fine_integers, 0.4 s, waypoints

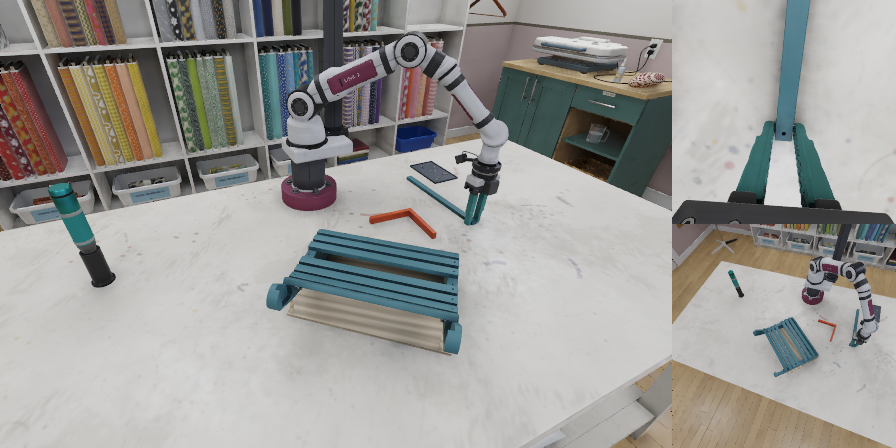R 323 361 13, 0 0 -100, -3 100 0, 22. Camera 926 -336 564, -75 35 -56, 42 91 0
32319,36120,1263,504,-31397,66,2164

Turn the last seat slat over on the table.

32320,36125,1663,508,-31399,63,1737
